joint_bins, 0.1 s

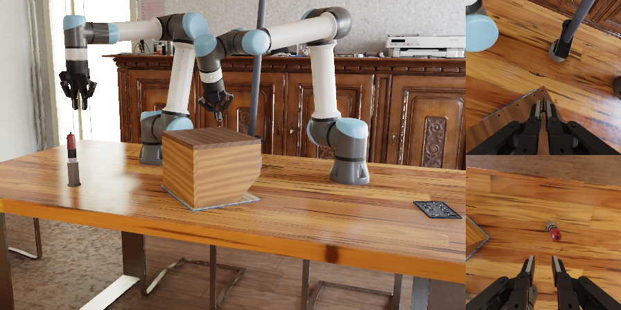R joints -27 -12 108 96 90 -33, 479 -482 302, 0 0 -100, 11 -99 0, 27. L joints 40 8 92 80 72 -123, 273 -35 262, -46 -1 -89, -31 94 15, 6. Camera 1868 603 491, -92 -33 -22, -34 94 0

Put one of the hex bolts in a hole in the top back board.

128 128 128 128 128 128 81 132 128 127 130 135 144 1
